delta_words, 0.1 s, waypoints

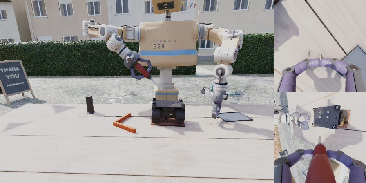R 50 137 769, 70 71 -5, -71 70 6, 23, tips 0 -20 130, 0 19 130. L 386 340 661, -1 100 1, 65 0 76, 0, tips 0 8 128, 0 -7 129. Base. Camera 366, -1 28 96, 100 2 0

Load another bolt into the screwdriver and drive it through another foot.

R right 40 down 3 near 5 tipaway 0 close 15t500514492i500478486 L right 1 up 13 away 7 tipaway 3 ccw 4 tipleft 5t500489492i500518486 B500500500
